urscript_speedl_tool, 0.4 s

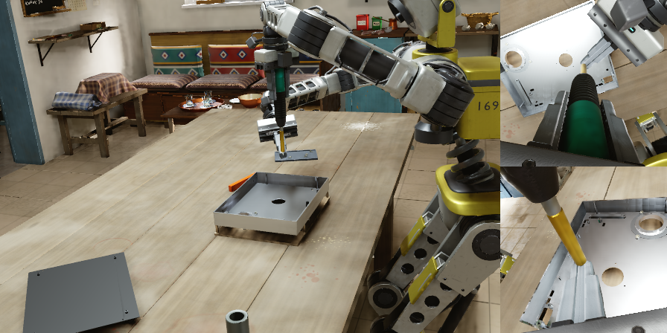R 54 495 1445, 9 47 -88, -99 9 -5, 0. L 53 327 1432, 0 100 0, 83 0 56, 31. Base. Camera 647, -3 34 94, 100 7 0

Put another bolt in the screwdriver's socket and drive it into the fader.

speedl(in_tool([0.000, 0.000, 0.000, 0.00, 0.00, 0.00]), a=5) # right
rq_move(254) # right
speedl(in_tool([0.000, 0.000, 0.000, 0.00, 0.00, 0.00]), a=5) # left
rq_move(255) # left
set_base([0.000, 0.000, 0.000])
